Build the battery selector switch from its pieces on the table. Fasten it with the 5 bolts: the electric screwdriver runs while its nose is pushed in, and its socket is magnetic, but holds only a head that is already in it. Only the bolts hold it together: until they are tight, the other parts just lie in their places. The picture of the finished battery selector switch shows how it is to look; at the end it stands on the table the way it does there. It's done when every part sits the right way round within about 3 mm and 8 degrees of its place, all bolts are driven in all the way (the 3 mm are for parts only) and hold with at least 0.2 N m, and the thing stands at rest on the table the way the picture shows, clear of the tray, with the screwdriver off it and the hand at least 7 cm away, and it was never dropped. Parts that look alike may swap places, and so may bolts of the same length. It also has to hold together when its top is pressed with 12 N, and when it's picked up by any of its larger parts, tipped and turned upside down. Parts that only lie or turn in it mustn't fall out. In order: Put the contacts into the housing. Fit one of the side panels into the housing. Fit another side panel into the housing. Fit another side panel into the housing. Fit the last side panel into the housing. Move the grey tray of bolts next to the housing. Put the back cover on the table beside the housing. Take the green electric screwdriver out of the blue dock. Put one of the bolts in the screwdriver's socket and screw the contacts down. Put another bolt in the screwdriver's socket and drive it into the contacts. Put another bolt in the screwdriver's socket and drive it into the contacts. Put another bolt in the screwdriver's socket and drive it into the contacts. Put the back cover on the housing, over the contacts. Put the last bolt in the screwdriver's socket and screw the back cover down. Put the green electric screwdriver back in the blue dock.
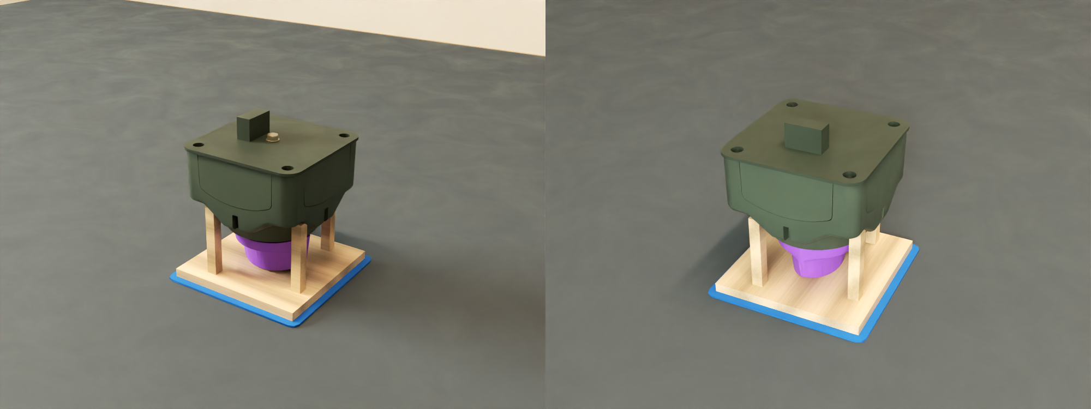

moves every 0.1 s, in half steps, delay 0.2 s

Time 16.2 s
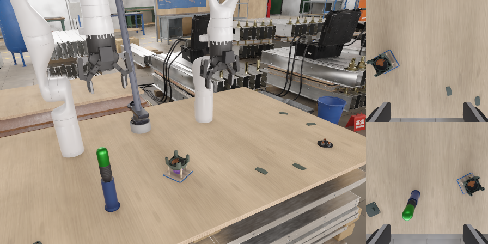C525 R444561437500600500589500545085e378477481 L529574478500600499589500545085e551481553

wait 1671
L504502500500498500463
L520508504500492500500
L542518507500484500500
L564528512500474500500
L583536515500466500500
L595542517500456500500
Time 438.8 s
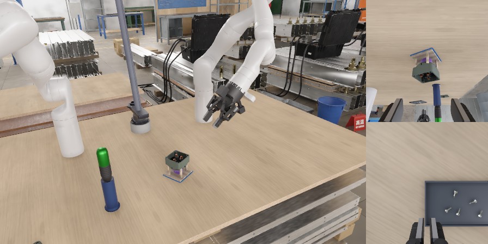C525 R337630387500600500414500551007e394511424 L521606474437571468546500411060e582496556

R502558501
R501546498
R501528498
R503516499
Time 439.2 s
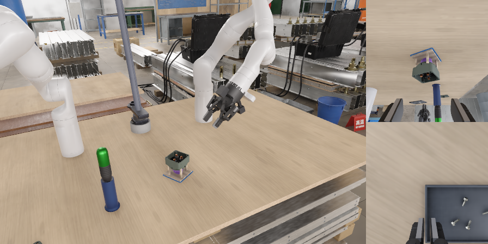C525 R337643387500600500414500551007e392518419 L521606474437571468546500411060e582496556

R500508500
R500506500
R502504501
R503504499
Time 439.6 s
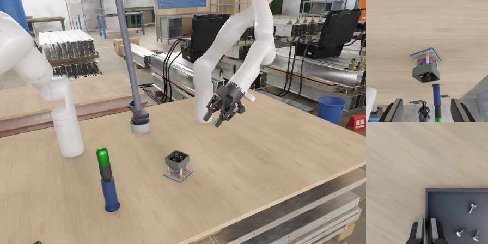C525 R337647387500600500414500551007e392519418 L521606474437571468546500411060e582496556

R503504499500500500493
hold
hold
hold
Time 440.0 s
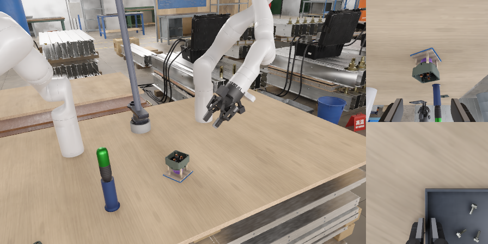C525 R337647387500600500414500551003e392519418 L521606474437571468546500411060e582496556

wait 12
R502504501500498500500
R504506502500496500500
R508506502500494500500
R512504502500488500500
R520504504500482500500e513498505
R525506504501476498500
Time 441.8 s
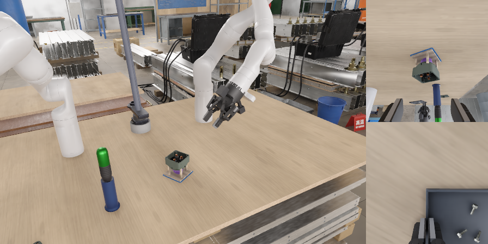C525 R337647387500600500414500550003e392519418 L521606474437571468546500411060e582496556

R531506505501472498500
R535506507501468498500
R541506508502462496500
R541506513501462498500
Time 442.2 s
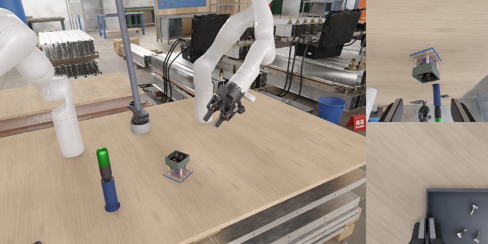C525 R340647388498600499408499539003e394518419 L521606474437571468546500411060e582496556

R548506517501458498500
R545506522500458500500
R548506524501458498500
R545506527503462499500
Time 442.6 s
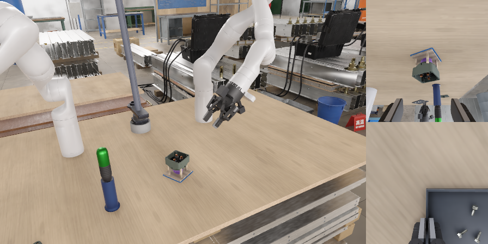C525 R347647391499600500401499511003e395512424 L521606474437571468546500411060e582496556

R551506532503460499500e519480524
R554506538503458495500
R552506542502460496500
R553506545503462499500
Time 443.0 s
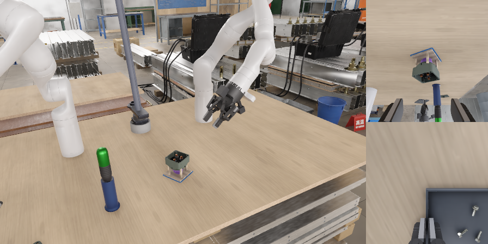C525 R353647395499600499401499487003e397509427 L521606474437571468546500411060e582496556

R561506551503462499500
R567506557503466499500e523478533
R571506559504472497500
R572506560504478497500
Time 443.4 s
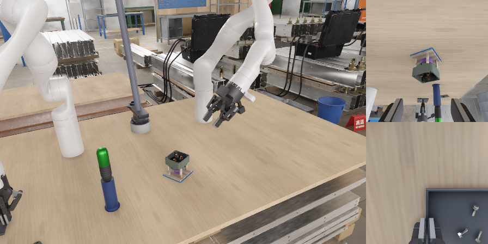C525 R364647404499600498409498458003e399501436 L521606474437571468546500411060e582496556

R568506559504482497500
R570506560504486497500
R570506560505488498500
R572506560505490498500e543492534
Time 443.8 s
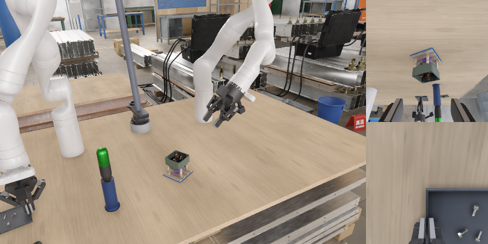C525 R376647413499600498416498446003e402498442 L521606474437571468546500411060e582496556

R572506560503492499500
R571506559
R571506559
R571504559
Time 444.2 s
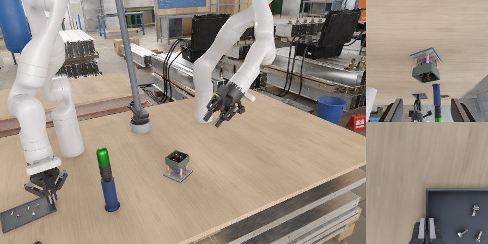C525 R391647425499600498420498440003e411494452 L521606474437571468546500411060e582496556

R571504559
R570504556
R571504554503500499500e549504549
R573504553504502497500
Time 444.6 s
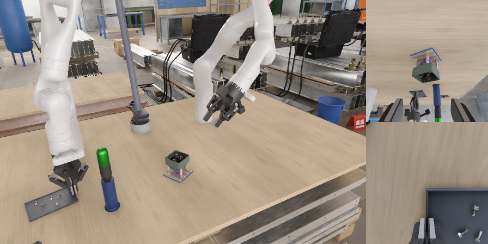C525 R402647434499600498420498440003e416493459 L521606474437571468546500411060e582496556

R572504552503502499500
R574502549503502499500
R574502549
R570504547
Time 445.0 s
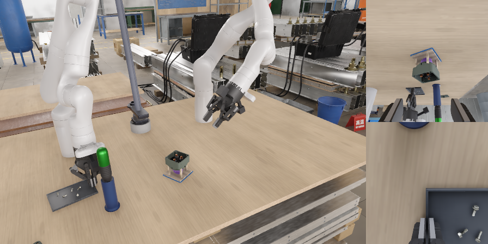C525 R418647445499600499418499442003e428493474 L521606474437571468546500411060e582496556

R569504549e536510560
R570504551
R571504554
R570504556503496499500
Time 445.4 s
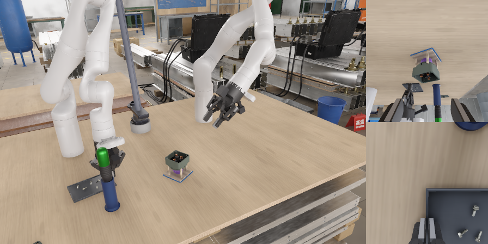C525 R432647454499600499418499443003e435495488 L521606474437571468546500411060e582496556

R570504556503494499500
R565504556501492498500e520512561
R567504557502492496500
R570506560502492496500
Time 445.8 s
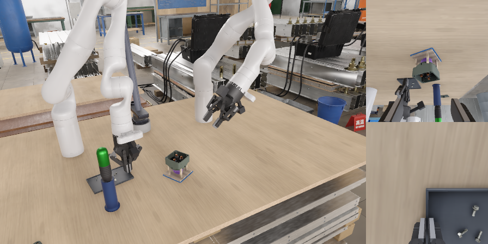C525 R445647464498600499419498442003e440497502 L521606474437571468546500411060e582496556

R566506559501492498500
R563506559501488498500
R562504563501486498500e507516554
R558504565501484498500
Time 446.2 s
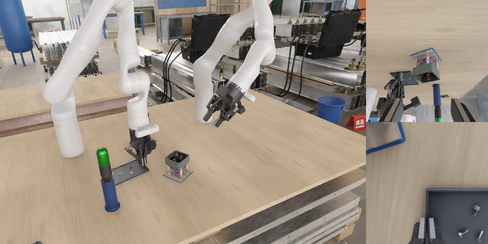C525 R456647474499600499421499439003e441499511 L521606474437571468546500411060e582496556

R556504569502480496500
R558506577506476497500
R552504580506472497500e498508538
R536506576503466499500
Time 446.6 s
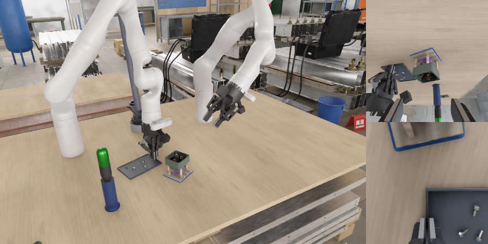C525 R466647485498600497427497431003e442502523 L521606474437571468546500411060e582496556

R529506577503462499500
R521506575503462499500
R510506565503462499500
R501506557503464499500
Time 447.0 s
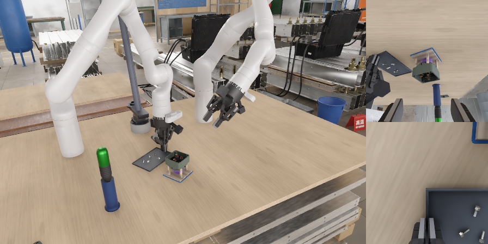C525 R475647500499600499444499417003e441503531 L521606474437571468546500411060e582496556

R497506548503468499500
R494506540503472499500
R493506535503476499500
R492506527503480499500
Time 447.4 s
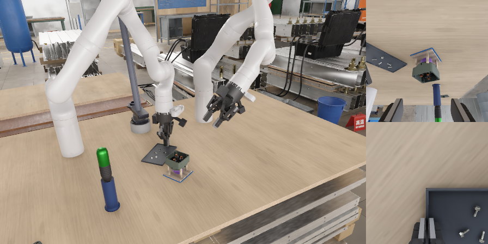C525 R476647510500600499466499406003e438502535 L521606474437571468546500411060e582496556

R491506520502486501500
R494506515502490501500
R492504514502490501500
R493504508
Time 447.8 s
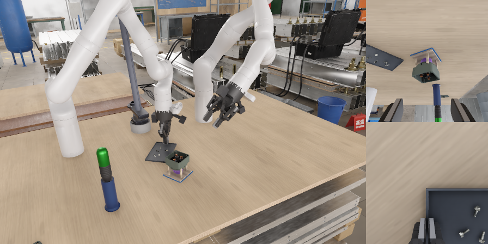C525 R475647514500600499478499402003e436501535 L521606474437571468546500411060e582496556

R493504505
hold
R495502502
hold
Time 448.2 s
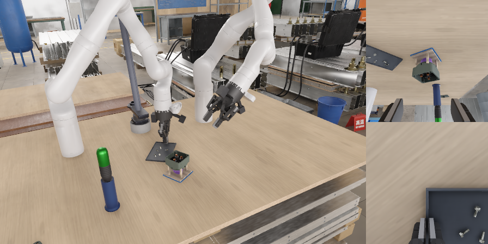C525 R474647514500600500481500402003e436501534 L521606474437571468546500411060e582496556

hold
hold
hold
hold
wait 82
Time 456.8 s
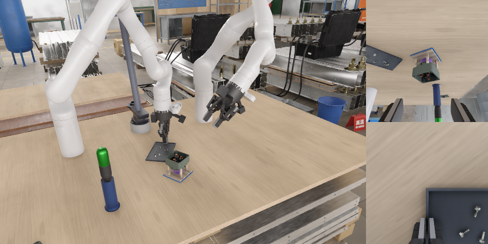C525 R474647514500600500482500402003e436501534 L521606474437571468546500411060e582496556

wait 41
R497502501500500500514
R497502501500500500503
hold
R497498501
R501492503
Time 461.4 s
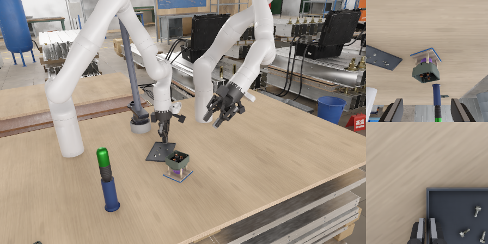C525 R474647515500600500482500402013e436501534 L521606474437571468546500411060e582496556

R503482499
R503466499500498500522
R498444499500496500500e460472503
R497422494500492500500
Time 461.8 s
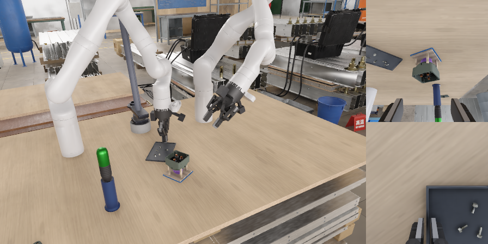C525 R474644515500600500482500402008e435500534 L521606474437571468546500411060e582496556

R492406482500490500500
R486400467500488500500
R479400450500486500500e430452457
R471408436499486502500
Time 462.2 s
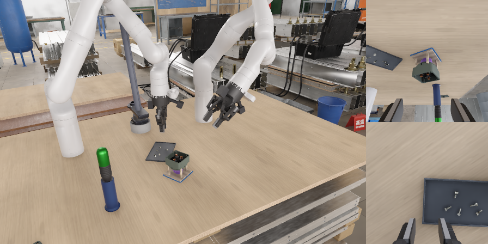C525 R472627512501600500488500401030e423492532 L521606474437571468546500411060e582496556

R460422426499486502500
R452436420499484502500
R448448415499484502500
R449454409499484502500
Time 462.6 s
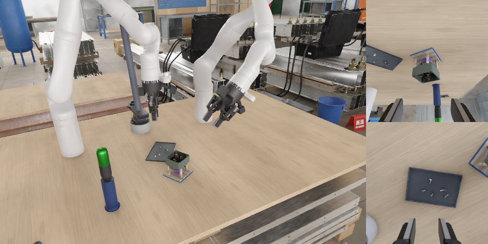C525 R465609499501600500499500400030e408482522 L521606474437571468546500411060e582496556

R448462403499482502500
R447468401499482502500
R445476400499482502500
R447482401499482502500
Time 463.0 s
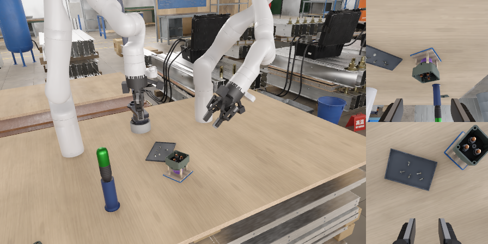C525 R455600480501600500511500401030e396477510 L521606474437571468546500411060e582496556

R447490405499482502500
R450494407499484502500e498500470
R452498408499484502500e501500464
R454498409500482500500e503502461
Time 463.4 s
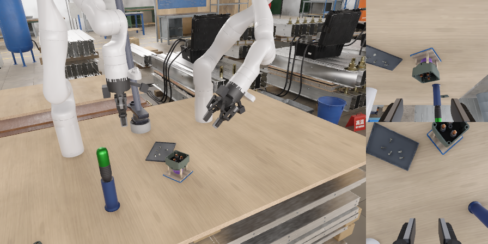C525 R443597459500600500525500403030e392476504 L521606474437571468546500411060e582496556

R452500408500482500500e507504458
R452502408500482500500e506504455
R452502408497482501500e506506451
R450502407497484501500e502508446
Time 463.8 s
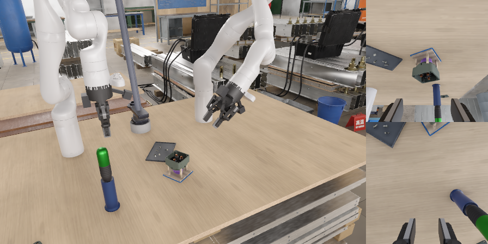C525 R432596438500600501539500408030e393477493 L521606474437571468546500411060e582496556

R449504404500484500500
R450506403500482500500
R451506401500482500500
R449508402500482500500
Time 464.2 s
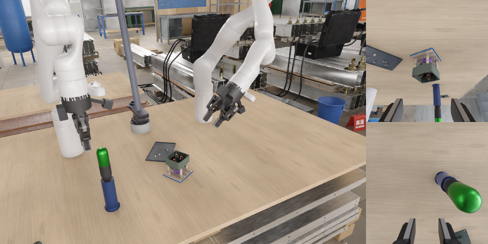C525 R423597420500600500549500413030e395478484 L521606474437571468546500411060e582496556

R446510402498484499500
R443514403498484499500
R443518403500484500500
R446524402500484500500
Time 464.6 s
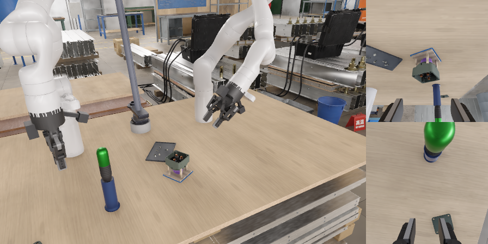C525 R412599400500600500560500420030e398482470 L521606474437571468546500411060e582496556

R452536408498484499500
R452554420498486499500
R465578442499486502500
R482598470499486502500
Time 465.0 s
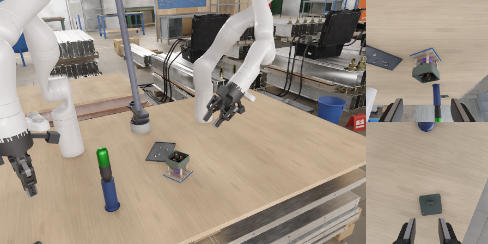C525 R401605380500600500569500428030e397490453 L521606474437571468546500411060e582496556

R499602493498488499500e510534456
R501590503498492499500
R502566501497494501500
R502548501497496501500
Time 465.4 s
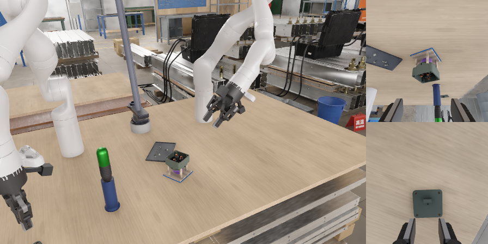C525 R397625374500600501575501434030e397499439 L521606474437571468546500411060e582496556

R500528500498498499500
R499512502
hold
hold
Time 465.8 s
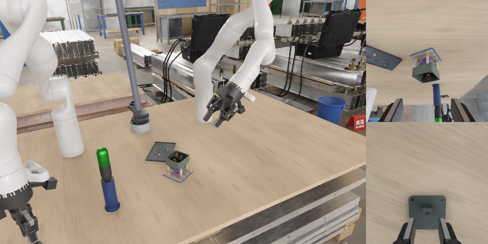C525 R397634374500600500577500436030e398503434 L521606474437571468546500411060e582496556

hold
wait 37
R500502500
R500512500
R501526498
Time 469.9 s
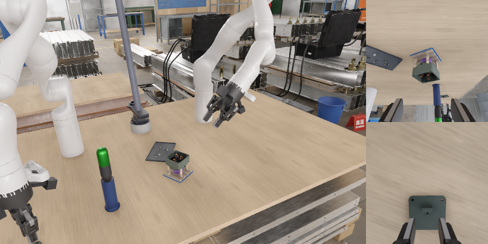C525 R397634374500600500577500436030e398503434 L521606474437571468546500411060e582496556

R500538500
R500540500500498500500
R499536502
R500526500
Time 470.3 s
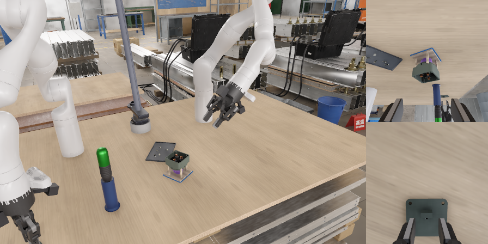C525 R398639374500600500577500437030e398505432 L521606474437571468546500411060e582496556

R500516500
R501510503
R502506501
R500506500
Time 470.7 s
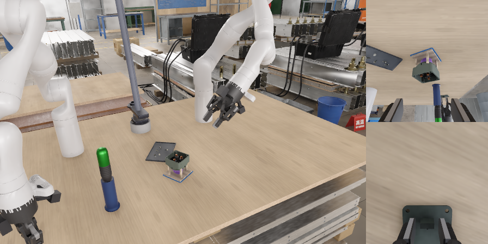C525 R398645374500600500578500437030e398508429 L521606474437571468546500411060e582496556

R500504500
R500502500
hold
R500502500500500500470
